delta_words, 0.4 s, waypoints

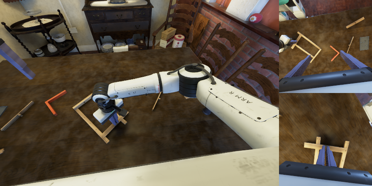R -134 555 225, -1 100 0, -64 -1 -77, 7. L -448 251 263, 0 100 0, -99 0 -13, 128. Base. Head -7 53. Camera 586, 0 80 61, 100 0 0

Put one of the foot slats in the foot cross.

R down 3 away 1 tipaway 0 open 15 L right 0
